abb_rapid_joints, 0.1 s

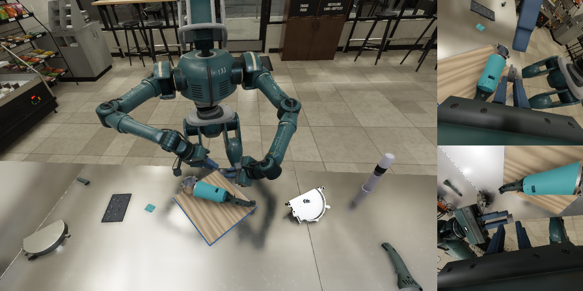R joints 89 41 -95 96 -63 53 76, 481 -44 999, -1 65 -76, -52 -65 -55, 23. L joints 79 18 -92 53 -41 87 -76, 487 16 951, -52 -63 -57, -85 39 35, 14. Torso joints 412. Base. Camera 1051 -69 1618, -74 7 -67, 14 99 -6
T_ROB_R: MoveAbsJ [89.4,40.6,-94.7,96.4,-63.2,53.1,76.5], vmax, fine, tool0;
T_ROB_R: g_MoveTo 23.3;
T_ROB_L: MoveAbsJ [78.6,17.7,-91.5,53.0,-41.0,86.8,-75.5], vmax, fine, tool0;
T_ROB_L: g_MoveTo 13.7;
Set_torso [412.3];
Set_base [0.0,0.0,0.0];

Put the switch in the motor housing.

T_ROB_R: MoveAbsJ [89.8,41.4,-94.3,96.7,-62.8,53.8,76.3], vmax, fine, tool0;
T_ROB_L: MoveAbsJ [79.8,17.7,-92.6,53.2,-43.2,86.2,-75.8], vmax, fine, tool0;
T_ROB_L: g_MoveTo 0.0;
Set_base [-0.1,0.1,0.0];
